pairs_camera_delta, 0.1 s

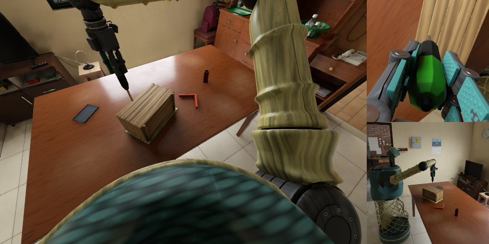R -279 -224 538, 0 58 81, 85 43 -31, 31. Base. Head -17 54. Camera 677, 0 -59 -81

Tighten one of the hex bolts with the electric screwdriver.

position x=-37 y=+26 z=-20 rotation rx=+0.1 ry=-0.2 rz=+0.1 grip=-10 | base forward=+0 left=+0 turn_left=+0.0
